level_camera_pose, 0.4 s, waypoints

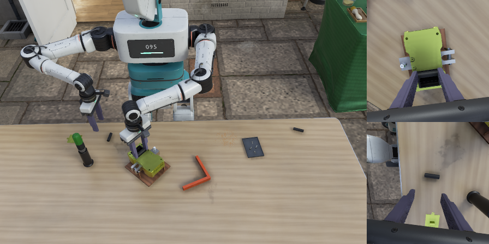R -438 1075 962, 0 100 0, -15 0 -99, 64. L -218 1074 792, 1 100 0, -67 0 -75, 49. Base. Camera 1173, -2 75 67, 100 3 0
R391769490500600500485500401064 L446768448501600500433500425049 B500500500

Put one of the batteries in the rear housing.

L446770448501600500433500425044
